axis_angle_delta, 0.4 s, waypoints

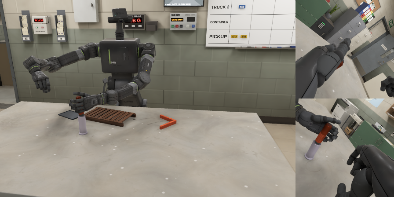R 671 -258 208, 18 27 -95, 66 68 32, 28, tips 16 17 107, 16 77 107, 7 43 74, -10 41 66, -21 39 60. L 713 -99 190, 6 -100 0, -100 -6 0, 0, tips 65 -95 80, 23 -80 105, 5 -84 111, -13 -78 106, -32 -68 91. Base. Camera 1935 512 618, -94 -15 -31, -15 99 -1

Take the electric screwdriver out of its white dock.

right position: 0.0 -0.1 -0.1; rotation: 0.83 0.52 -0.20 0.1; gripper: 2.8; thumb: 0.0 0.0 0.0; index: 0.0 0.0 0.0; middle: 0.0 0.0 -0.1; ring: 0.0 0.0 0.0; little: 0.0 0.1 -0.1
left position: -0.2 -0.1 0.0; rotation: -0.51 -0.17 -0.84 0.2; thumb: 0.1 0.0 0.0; index: 0.0 0.6 -0.3; middle: 0.0 0.7 -0.3; ring: 0.0 0.6 -0.3; little: 0.0 0.0 0.0
base: 0.0 0.0 0.0
